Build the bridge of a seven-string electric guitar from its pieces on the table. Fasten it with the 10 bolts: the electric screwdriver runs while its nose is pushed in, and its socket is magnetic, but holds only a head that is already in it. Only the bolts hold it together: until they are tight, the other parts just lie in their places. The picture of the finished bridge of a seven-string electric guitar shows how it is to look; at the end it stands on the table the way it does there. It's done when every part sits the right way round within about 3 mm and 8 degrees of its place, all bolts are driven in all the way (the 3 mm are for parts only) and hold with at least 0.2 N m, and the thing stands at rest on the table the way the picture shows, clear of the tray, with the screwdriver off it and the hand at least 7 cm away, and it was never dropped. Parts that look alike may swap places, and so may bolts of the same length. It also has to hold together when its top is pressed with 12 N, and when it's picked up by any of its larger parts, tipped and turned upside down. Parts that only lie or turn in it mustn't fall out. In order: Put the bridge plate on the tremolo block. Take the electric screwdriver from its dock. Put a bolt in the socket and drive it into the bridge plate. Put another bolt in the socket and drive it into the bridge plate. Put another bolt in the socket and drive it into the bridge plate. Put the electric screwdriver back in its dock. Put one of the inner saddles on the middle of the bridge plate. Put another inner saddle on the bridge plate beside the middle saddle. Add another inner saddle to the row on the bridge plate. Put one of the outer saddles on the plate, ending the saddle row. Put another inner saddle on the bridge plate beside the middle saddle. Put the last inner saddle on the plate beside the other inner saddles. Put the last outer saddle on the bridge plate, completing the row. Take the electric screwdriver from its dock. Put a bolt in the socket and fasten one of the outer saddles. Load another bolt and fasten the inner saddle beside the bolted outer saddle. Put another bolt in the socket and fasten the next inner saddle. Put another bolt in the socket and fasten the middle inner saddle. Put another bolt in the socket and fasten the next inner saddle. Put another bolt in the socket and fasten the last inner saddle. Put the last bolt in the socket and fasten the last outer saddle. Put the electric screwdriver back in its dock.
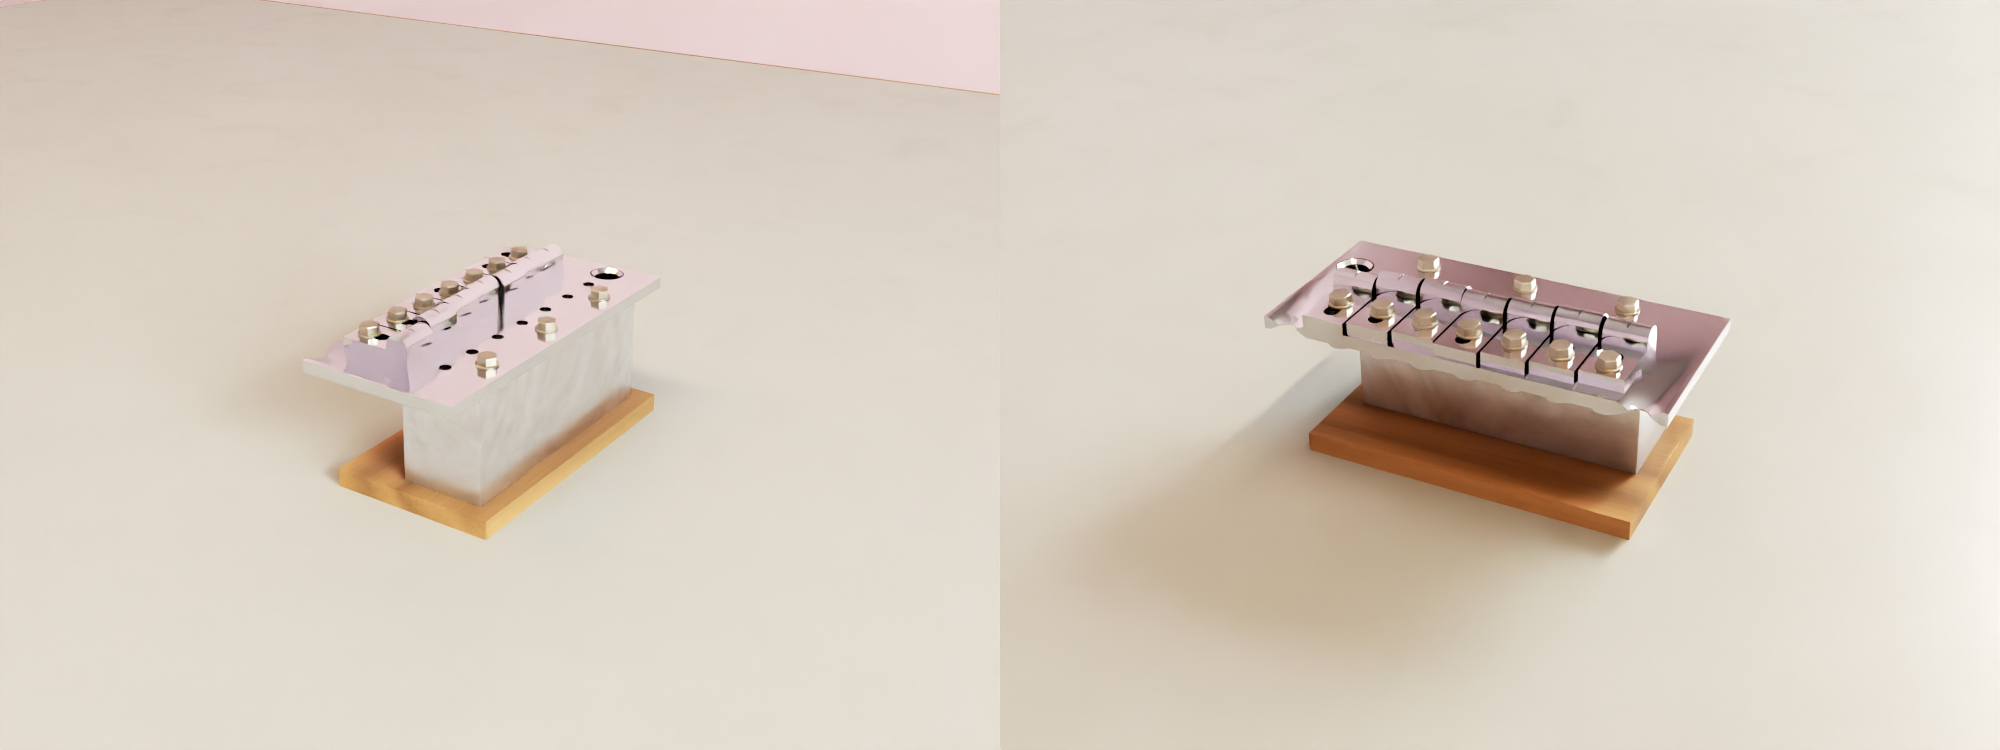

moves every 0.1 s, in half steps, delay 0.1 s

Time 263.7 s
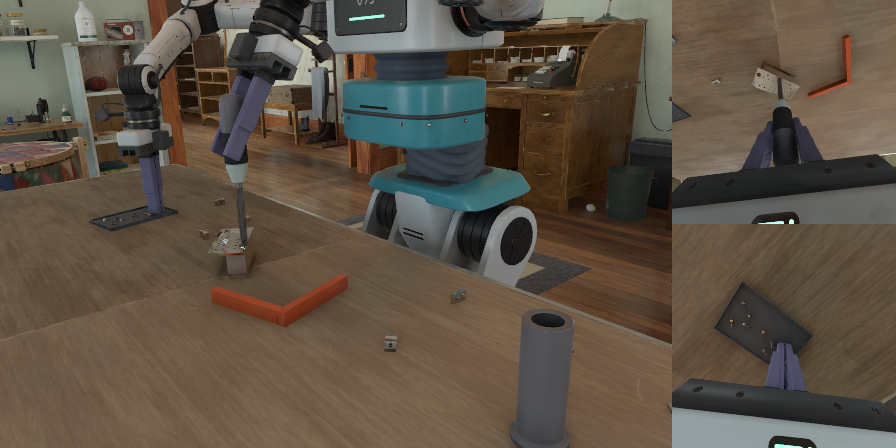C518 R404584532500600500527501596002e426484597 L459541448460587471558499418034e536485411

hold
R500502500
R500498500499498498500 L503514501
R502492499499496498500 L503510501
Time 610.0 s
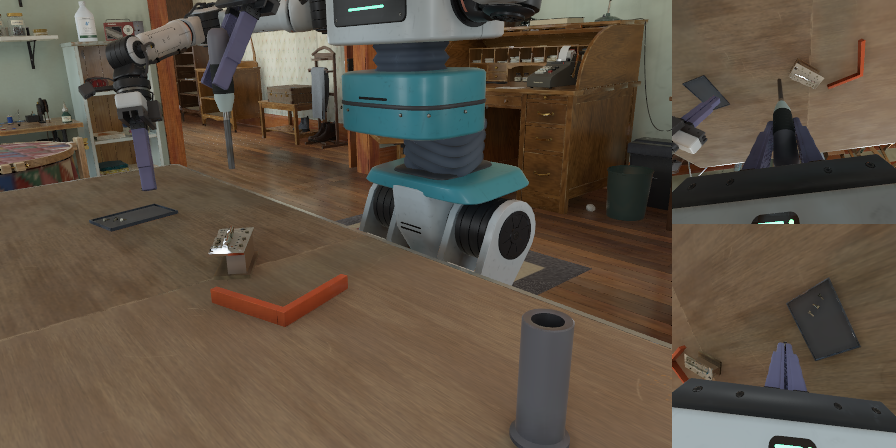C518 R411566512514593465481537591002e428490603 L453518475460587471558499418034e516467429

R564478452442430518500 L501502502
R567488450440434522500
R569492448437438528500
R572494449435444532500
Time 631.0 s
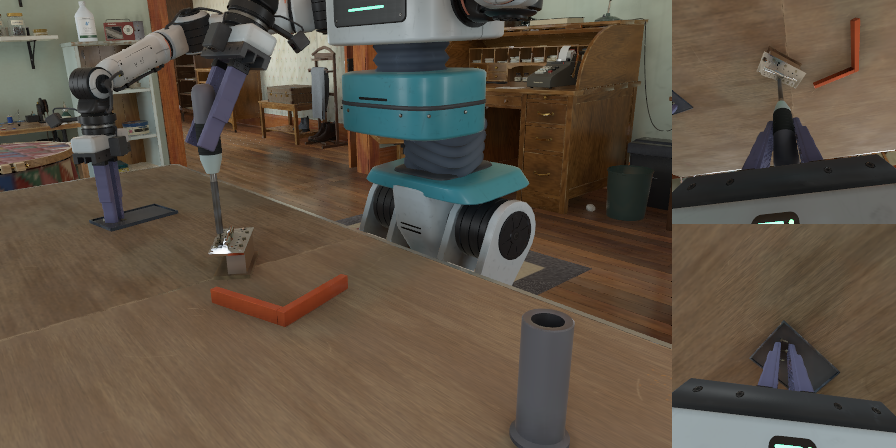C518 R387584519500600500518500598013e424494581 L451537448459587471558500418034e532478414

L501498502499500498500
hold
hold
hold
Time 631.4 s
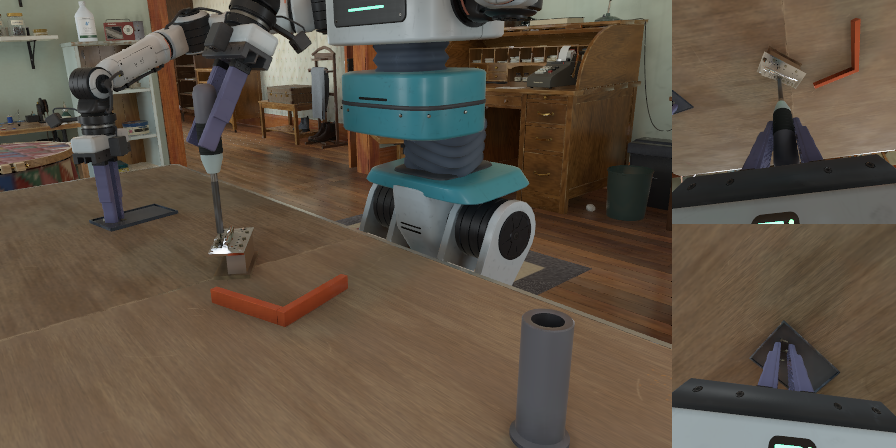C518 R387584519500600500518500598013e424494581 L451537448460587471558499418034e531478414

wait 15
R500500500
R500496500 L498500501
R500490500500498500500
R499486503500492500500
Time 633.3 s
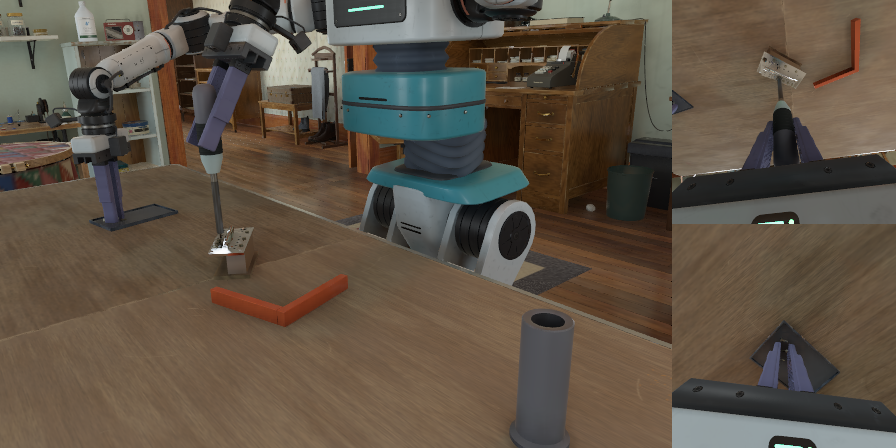C518 R387584519500600500518500598013e424494582 L451537448460587471558499418034e531478414

R503488508500482500500 L500498500
R506492513500472500500 L500500500
R508496516500466500500 L501502502
R510500518500464500500 L501502502
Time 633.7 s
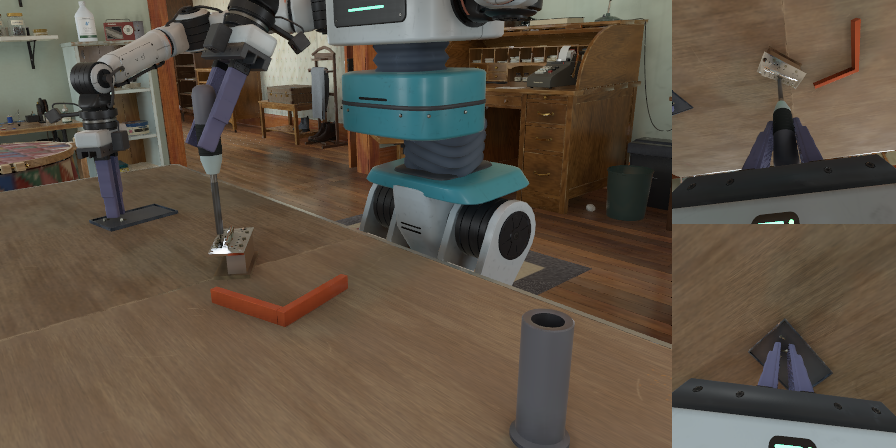C518 R388582521500600500505500600013e424493584 L451538448460587471558499418034e531478414

R511500519500464500500 L501504502
R511500519500466500500 L501506502
R507502517500470500500 L503510501
R504508509501478497500 L503514501
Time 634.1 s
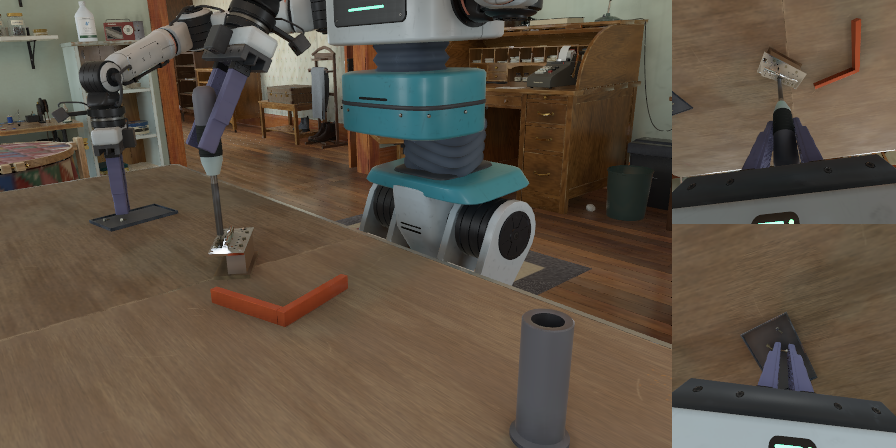C518 R390581526499600499475500597013e425492590 L451538448460587470558499418034e531479414

R502512503501488497500 L503518501
R500512500500496500500 L503518501
R500510500501500502515 L503516501
R500506500500500500505 L503518501
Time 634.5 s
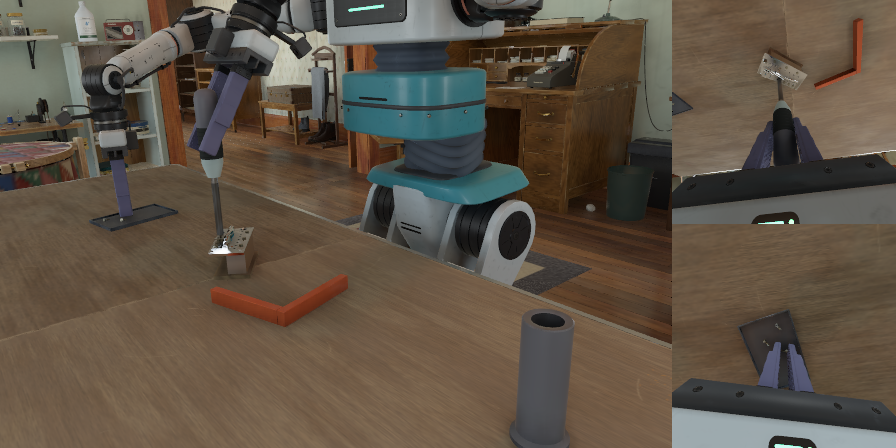C518 R391583526500600500467501594013e425493590 L451539449459587471558499418034e531479414

hold
hold
hold
hold
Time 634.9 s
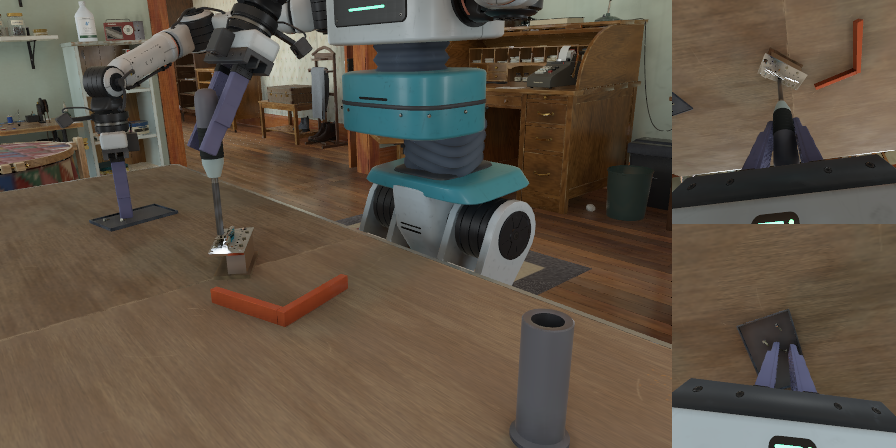C518 R391584527500600499467501594018e425494590 L451539449459586470558499418034e531479414

hold
hold
hold
L502520499
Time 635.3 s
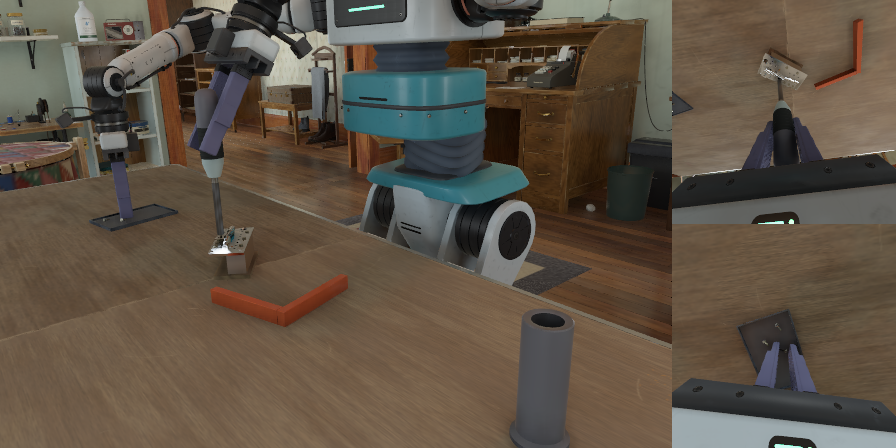C518 R391584527500600499467501594018e425494590 L451539449459586471558499418034e531479414

hold
hold
R499500498 L501520497
R499496498
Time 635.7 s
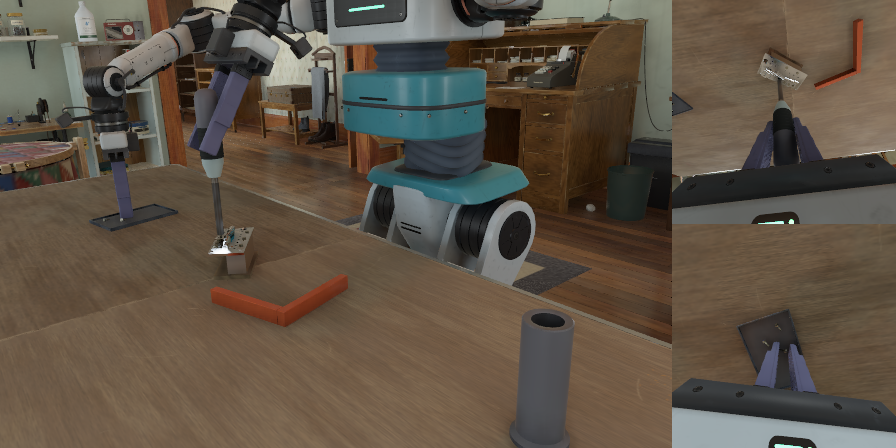C518 R391584527500600499467501594018e425494590 L451539449459586470558499418034e531479414

R499492498500504500503
R499488498500512500500
R499488498500526500497 L502522499
R501492497500550500500
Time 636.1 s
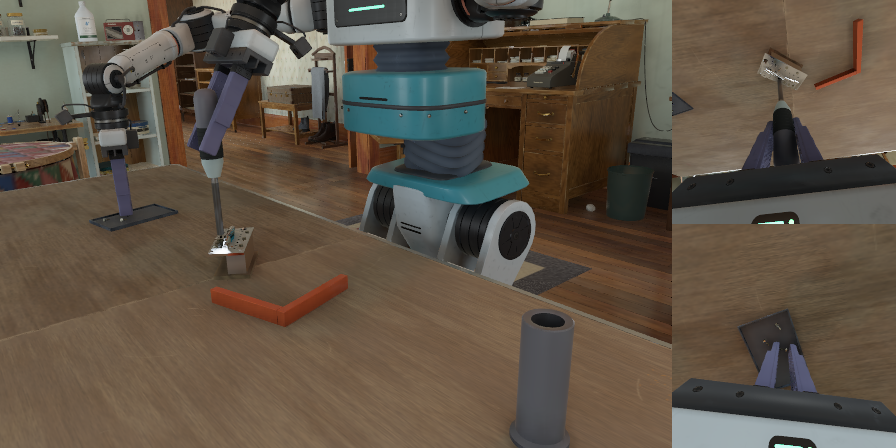C518 R391582526500600499471501596018e425493590 L451539449460587471558499418034e531480414

R501496497500572500493
R501500494502586499500
R501502494502592499500e499494491
R500502493500594500500
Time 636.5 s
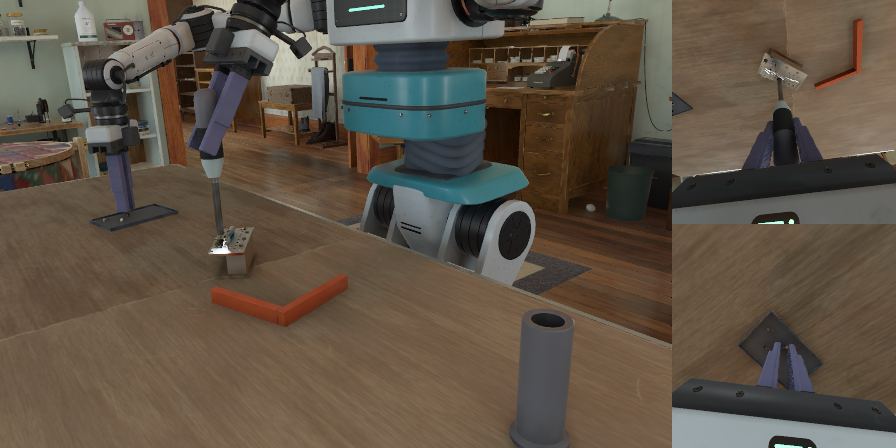C518 R391581526500600499521501598014e425493590 L451539449459587471558499418034e531480414

R500500493500594500500 L501524497
R501502494500592500500
R501502494500582500500
R501502497500560500500
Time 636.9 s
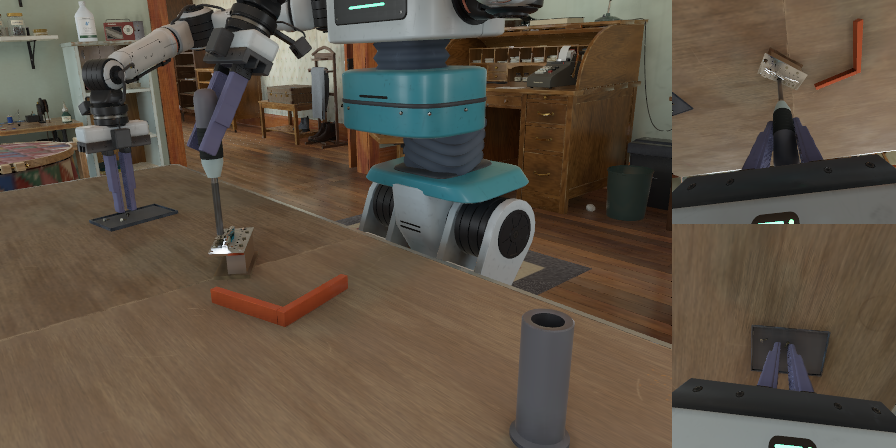C518 R391581524500600500584501555014e425492589 L451539449460587471558499418034e531479414

R501502497502538499500 L503524498
hold
R499502498500504500500
hold
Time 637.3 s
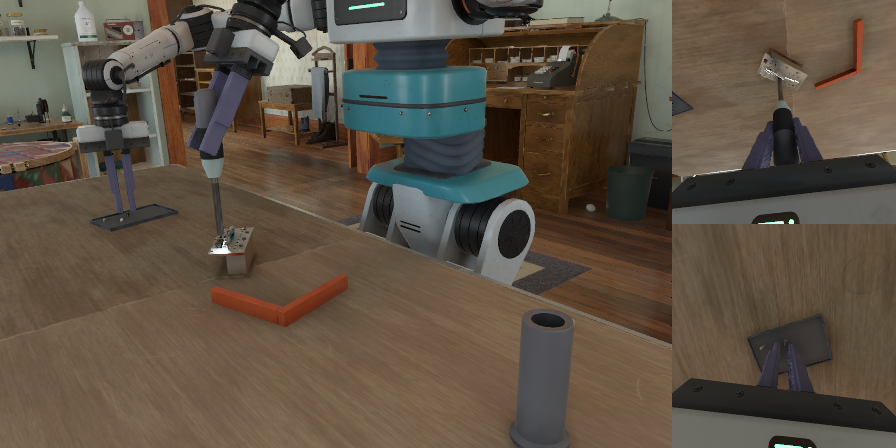C518 R391581524500600500594500533014e425492588 L451539449459587471558499418034e531479414

hold
hold
hold
hold
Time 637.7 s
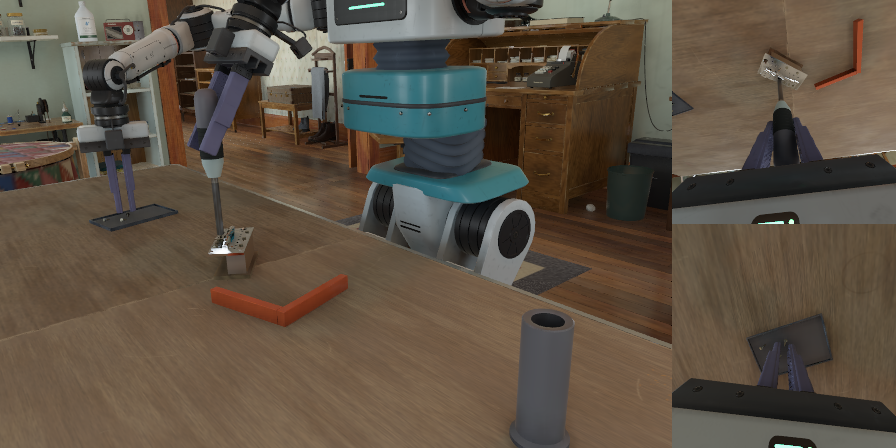C518 R391581524499600500595501533014e425492589 L451539449459587471558499418034e531479414

hold
hold
hold
hold
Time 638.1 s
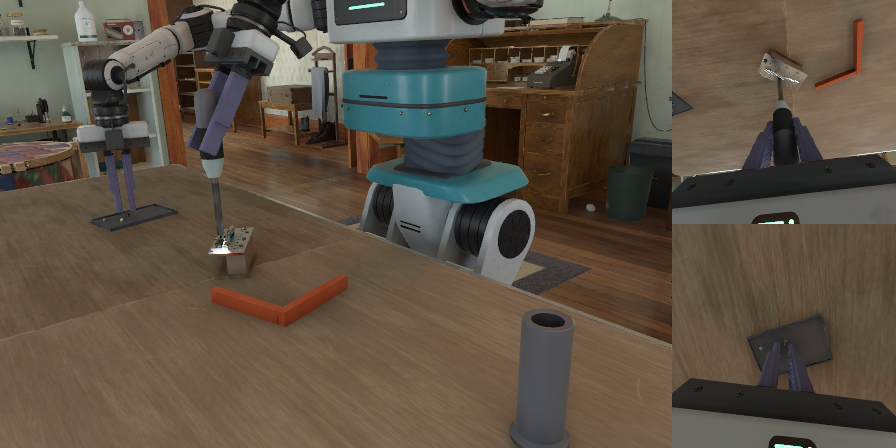C518 R391581524499600500594501533014e425492589 L451539449459587471558499418034e531479414

hold
hold
hold
hold
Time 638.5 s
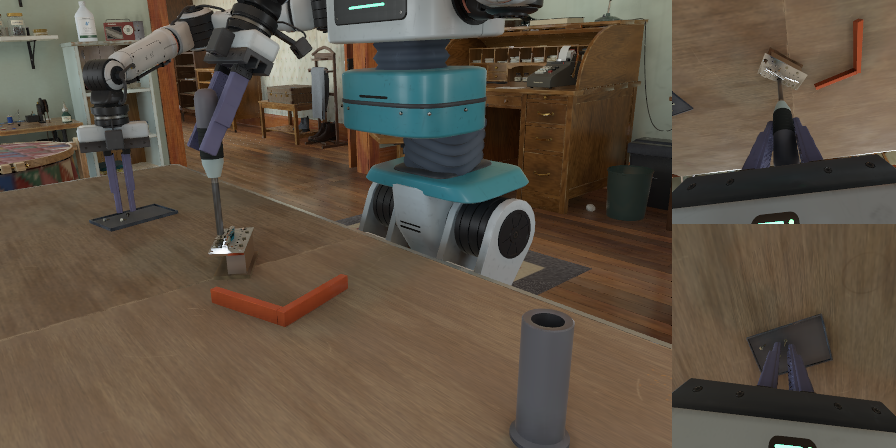C518 R391581524499600500594501533014e425492589 L451539449459586471558499418034e531479414

hold
hold
hold
hold
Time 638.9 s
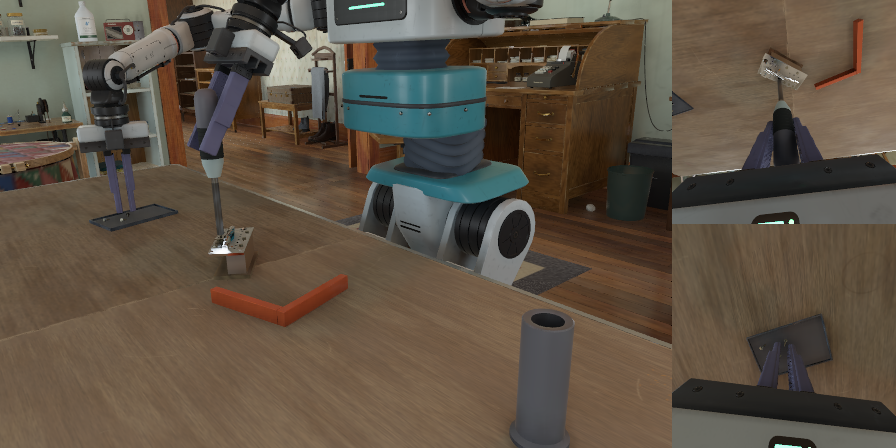C518 R391581524499600500594501533014e425492589 L451539449459587471558499418034e531479414

hold
hold
hold
hold
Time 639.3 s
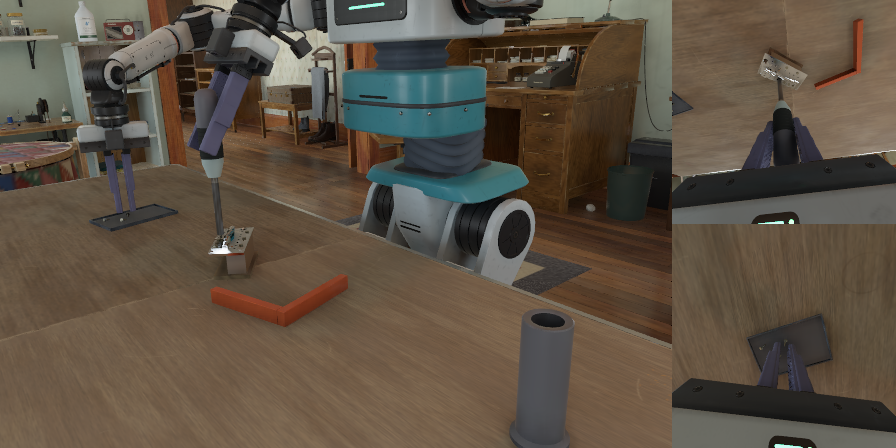C518 R391581524499600500594501533014e425492589 L451539449459587471558499418034e531479414

hold
hold
hold
hold
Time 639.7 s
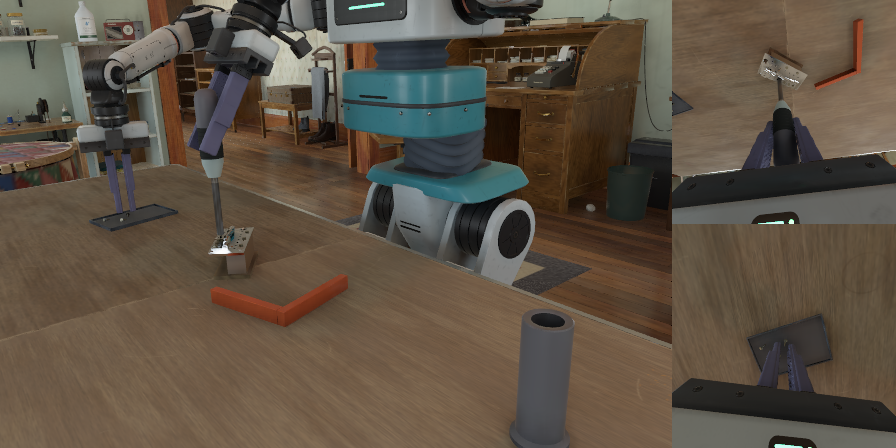C518 R391581524499600500594501533014e425492589 L451539449459587471558499418034e531479414

hold
hold
hold
hold
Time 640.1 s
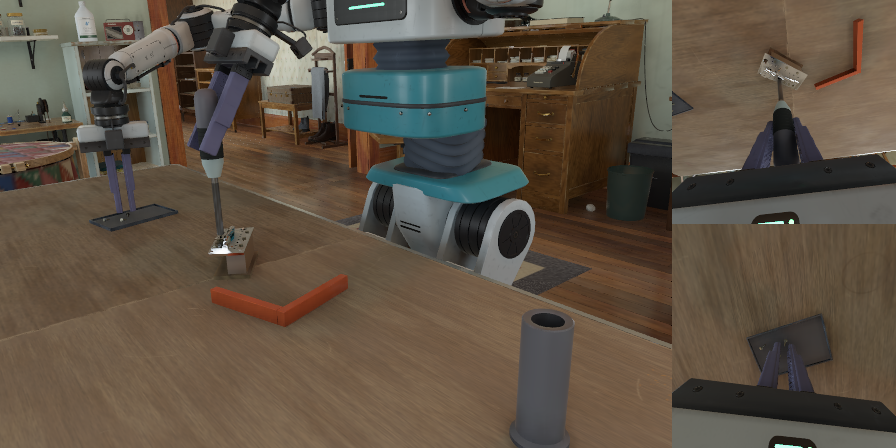C518 R391581524499600500594501533014e425492589 L451539449459587471558499418034e531479414

hold
hold
hold
hold
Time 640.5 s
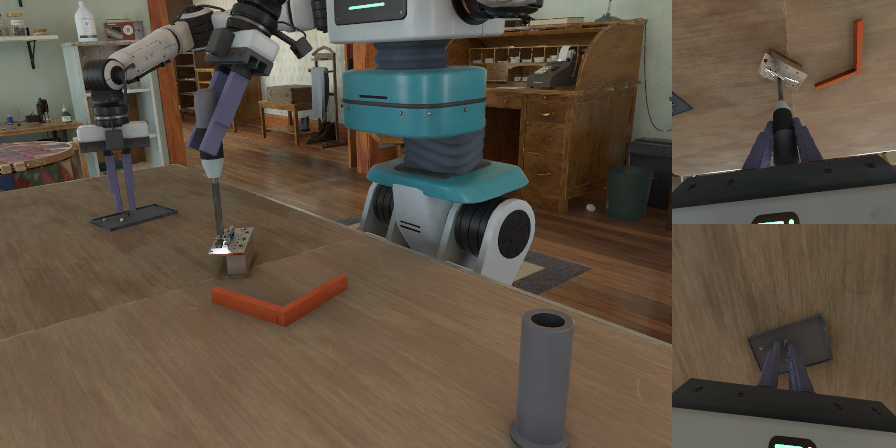C518 R391581524499600500594501533014e425492589 L451539449459587471558499418034e531479414

hold
hold
hold
hold
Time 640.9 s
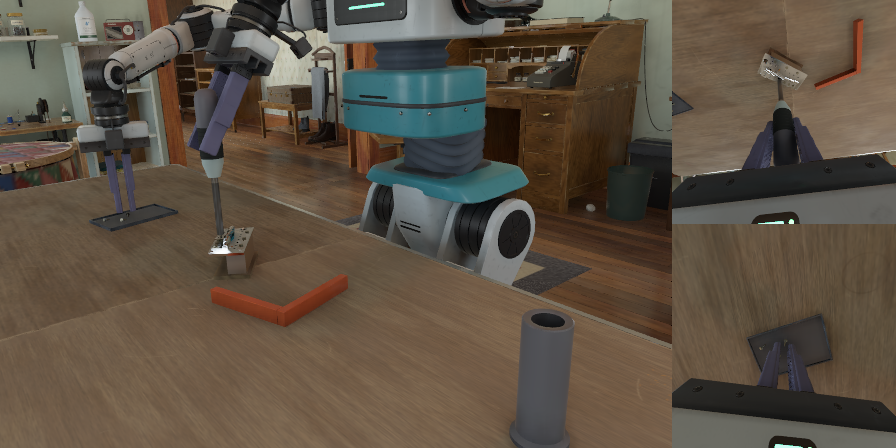C518 R391581524499600500594501533014e425492589 L451539449459587471558499418034e531479414

hold
hold
hold
hold
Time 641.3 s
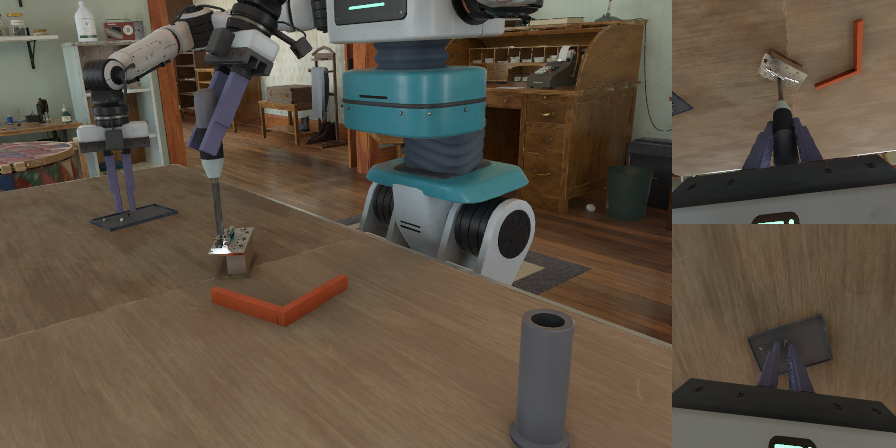C518 R391581524499600500594501533014e425492589 L451539449459587471558499418034e531479414

hold
hold
hold
hold
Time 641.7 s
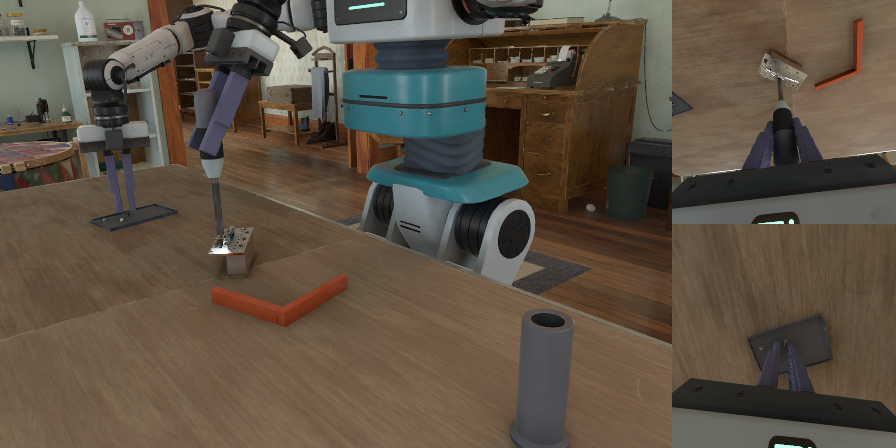C518 R391581524499600500594501533014e425492589 L451539449459587471558499418034e531479414

hold
hold
hold
hold
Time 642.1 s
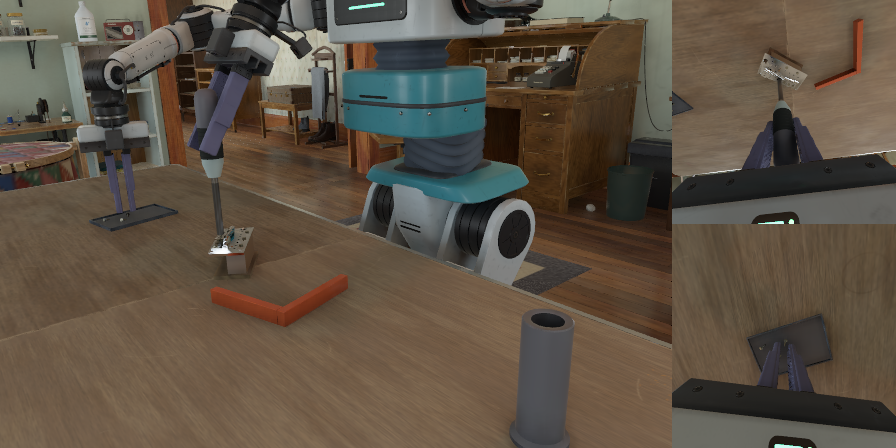C518 R391581524499600500594501533014e425492589 L451539449459586471558499418034e531479414

hold
hold
hold
hold
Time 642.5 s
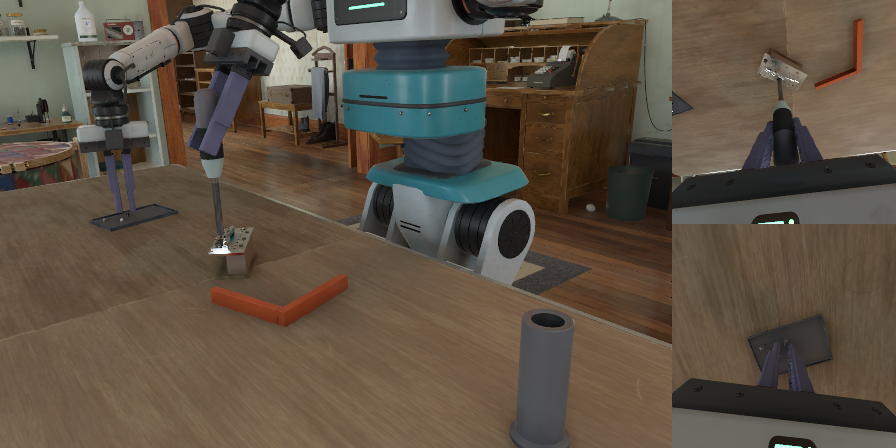C518 R391581524499600500594501533014e425492589 L451539449459587471558499418034e531479414

hold
hold
hold
R499502498500500500495
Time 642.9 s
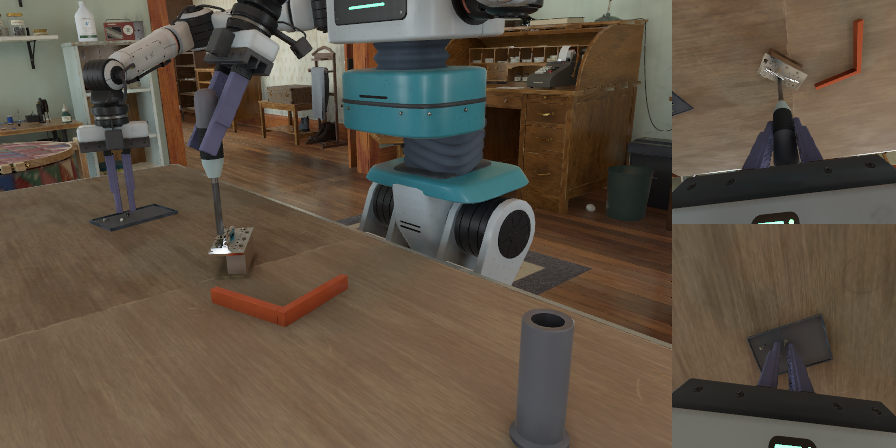C518 R391581524499600500594501533014e425492589 L451539449459587471558499418034e531479414

R500504500 L503522498
R502508499 L503520498
R502512496501502497504 L502516499
R502512496 L502510499
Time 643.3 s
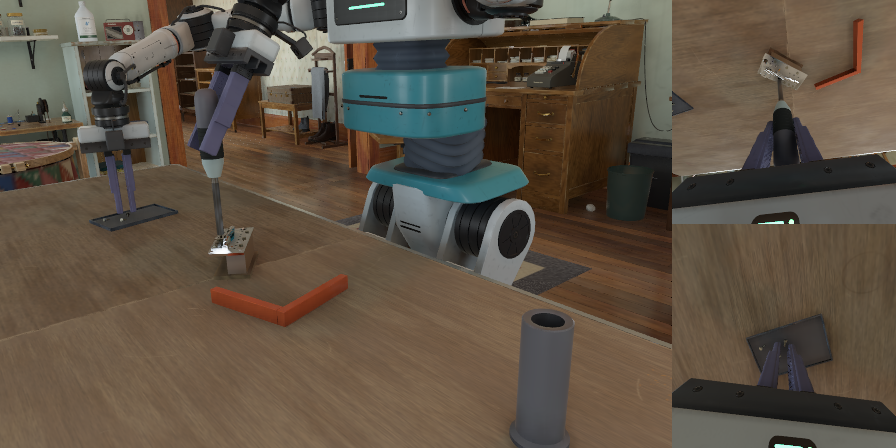C518 R391581524499600500595501533013e425493589 L451539449459586471558500418034e531479414

R499510498 L502506499
R499510498 L502500499
R499508498 L502498499
R500506500500500500492 L501498497
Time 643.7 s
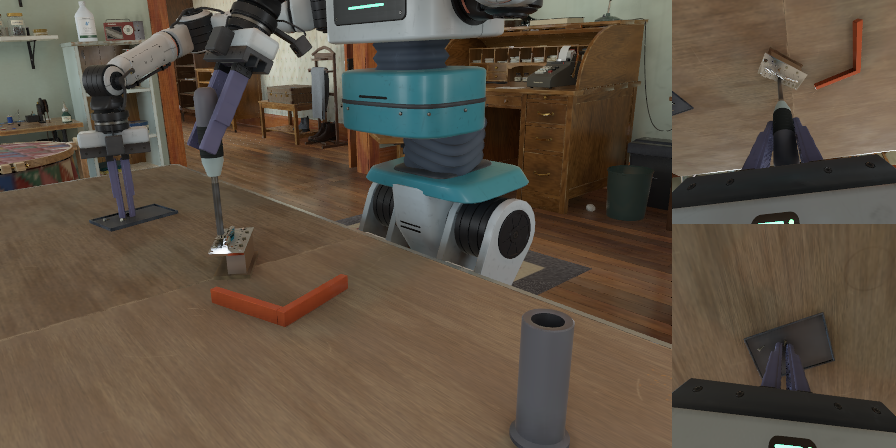C518 R391584524501600500595499532008e425494588 L451538449460587471558499418034e531479414

L501498497
L498496497
L498496497
L498498497
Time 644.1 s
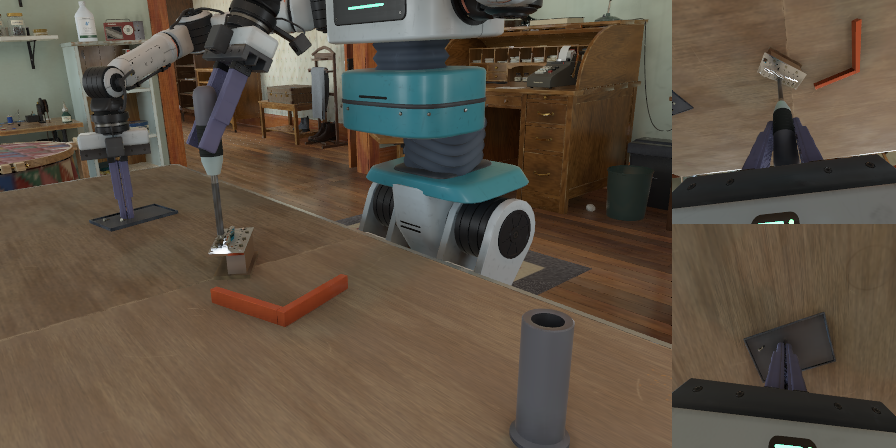C518 R391584524501600500595499532002e425494588 L451538448460587471558499418034e531479414

hold
R500502500 L499500498
hold
hold
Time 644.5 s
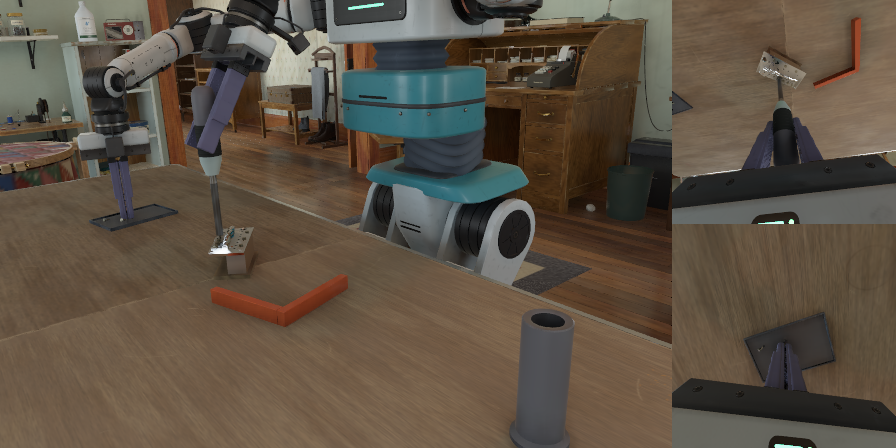C518 R391584524501600500595500532002e425494588 L451538448460587471558499418034e531479414

hold
hold
L500498500498500501500
hold
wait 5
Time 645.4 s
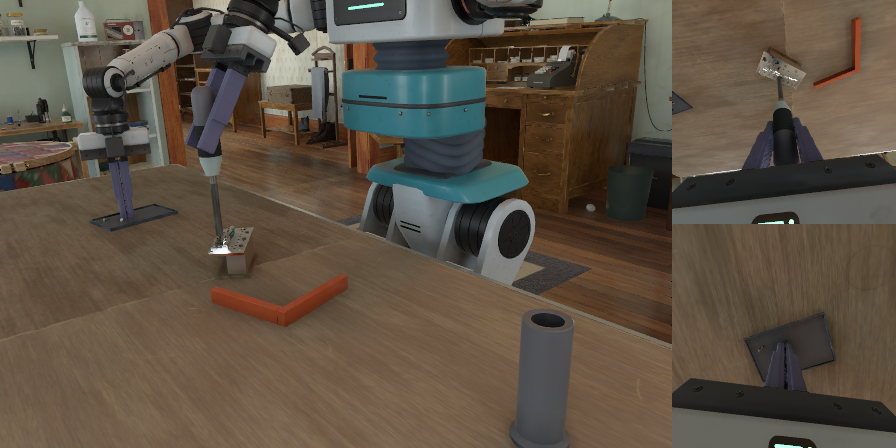C518 R391584524501600500595499532002e425494588 L451538448460587471558499418034e531479414

hold
hold
hold
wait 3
R500498500 L500500500
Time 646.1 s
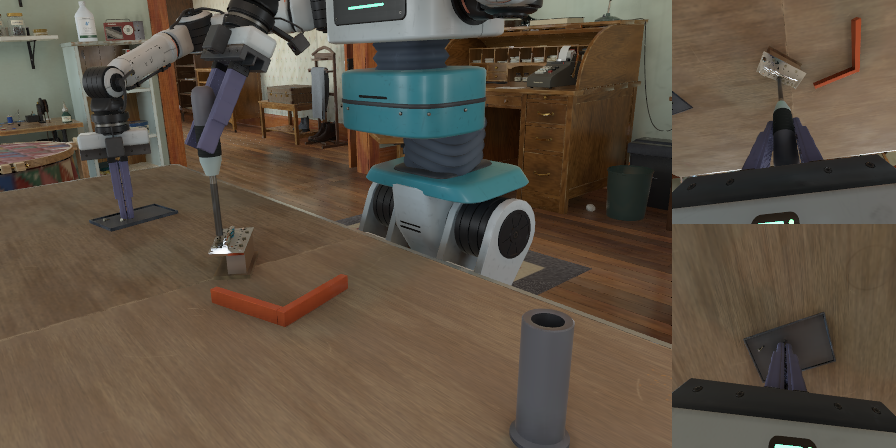C518 R391584524501600500595499532002e425494588 L451538448460587471558499418034e531479414

R501492502498498501500
R505482497494488499500
R512474489489478498500 L500502500
R518464483483464497500 L500506500
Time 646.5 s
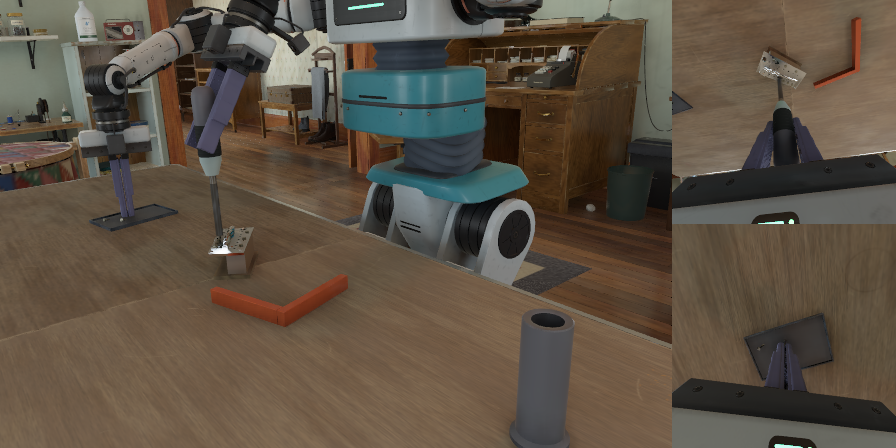C518 R392582524501600498593500536002e425493589 L451538448460587471558499418034e531479414

R524456479479450497500 L500510500
R534450475472436497500 L500512500
R540448473466424499500 L501514502500500500500
R545456470459420504500e513496547 L503516501
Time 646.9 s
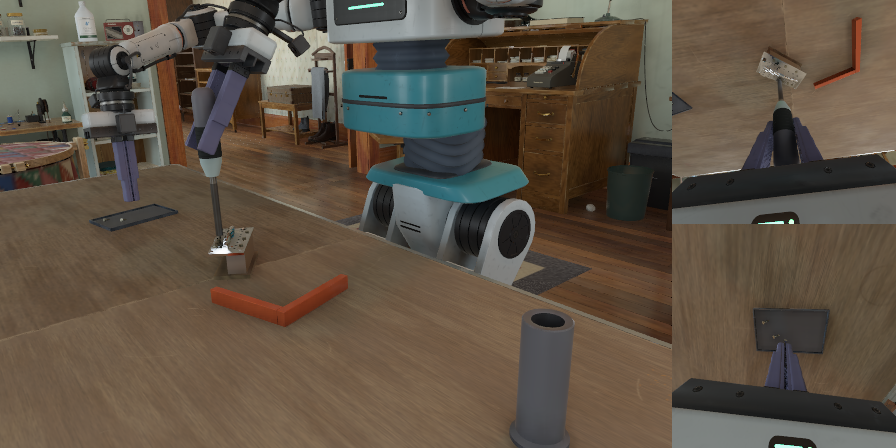C518 R398571518507598480569510571002e427491600 L451539448460587471558499418034e531479414

R551466465457420508500 L503516501e502504499
R554474461454420514500
R552480460450422519500 L500514500
R558490461449426525500
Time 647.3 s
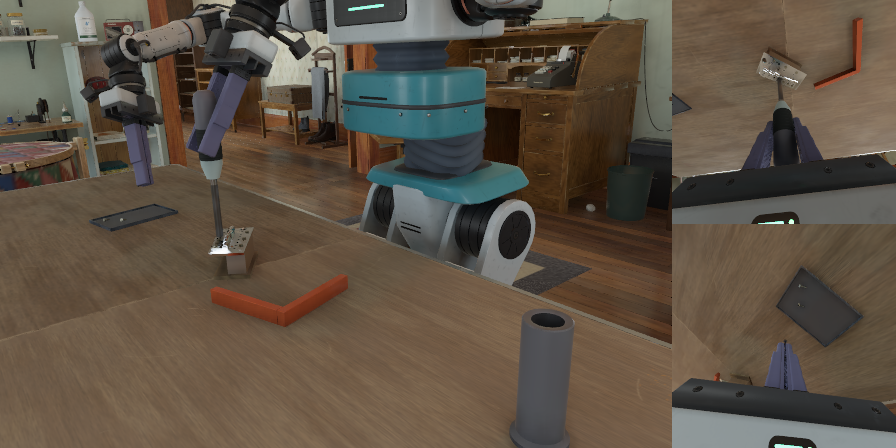C518 R410564511518588456515541590002e430493608 L451539448460587471558499418034e531479414

R561494459447428529500
R562496456443432534500
R562496453441436538500
R563496455442440542500
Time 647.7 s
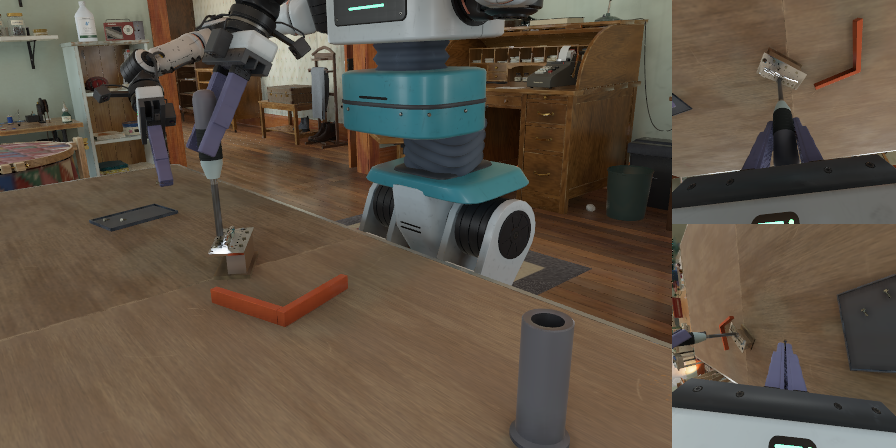C518 R424562502528571435460570559002e434500613 L451539448460587471558499418034e531479414

R565496456439446546500 L502516499
R566496455437450550500
R565498453435456551500
R562498453435462554500 L502516499
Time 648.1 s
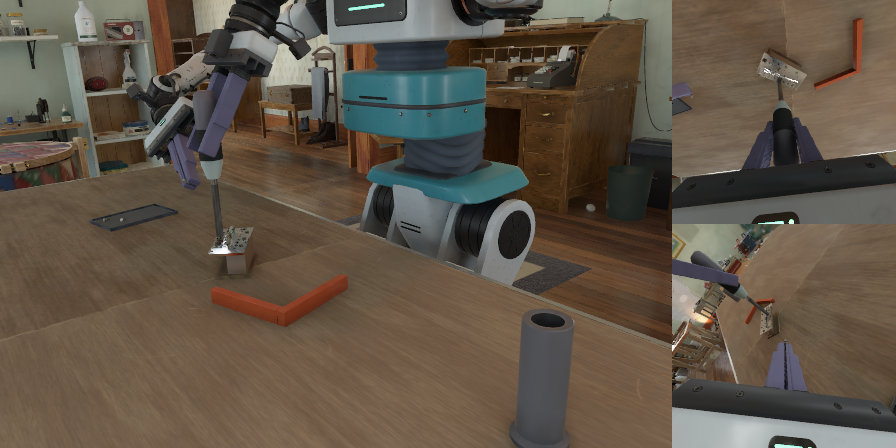C518 R437561494535552422425566510002e437507615 L451539448460587471558499418034e531479414

R560494457436466555500
R557492459444474550500
R551494461453480541500 L502516499
R539496469464486532500
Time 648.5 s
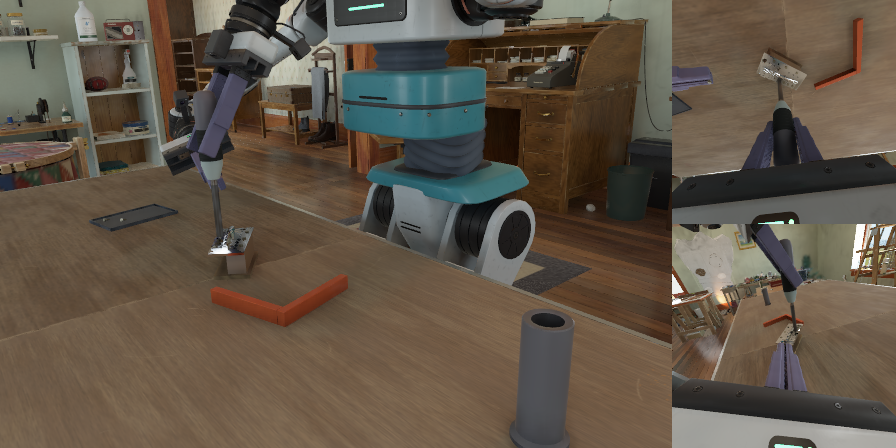C518 R452560484540525412409521464002e445526612 L451539448460587471558499418034e531479414

R528498477474492522500
R517500482486496512500 L502516499
R508500487493498504500
L502518499
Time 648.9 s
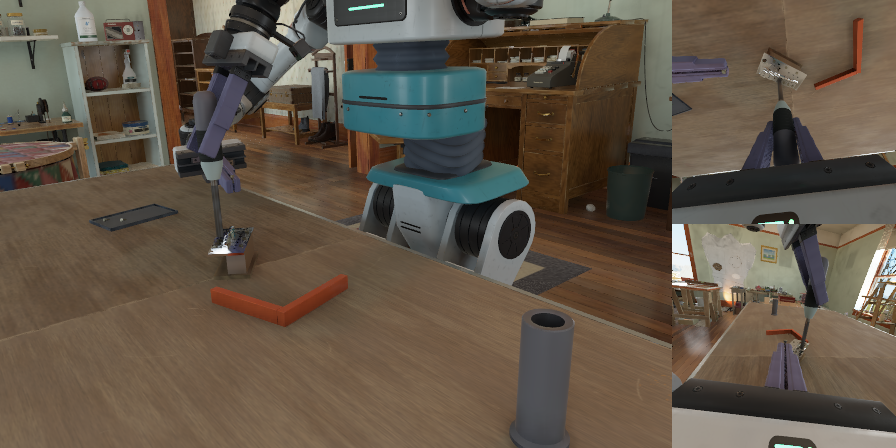C518 R457560479542517411410502457002e448532609 L451540448460587471558499418034e531479414

R499500498
hold
L503518501
hold
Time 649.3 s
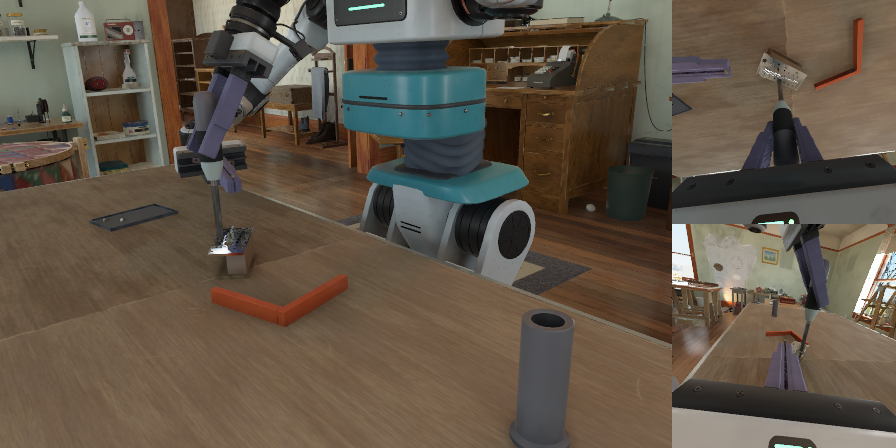C518 R457560478542516411410501457002e448532608 L451540448460587471558499418034e531480414

L502518499
L502518499
hold
hold
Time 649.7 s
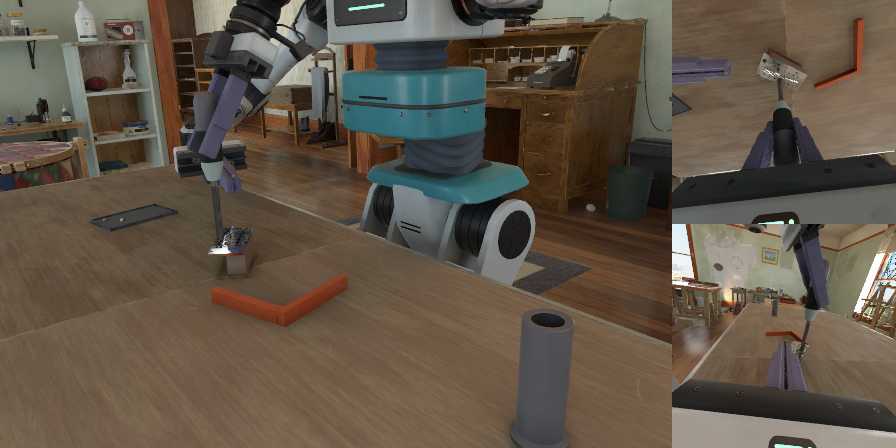C518 R457560478542516411410501457002e448532608 L451540448460587471558499418034e531480414

hold
hold
hold
hold
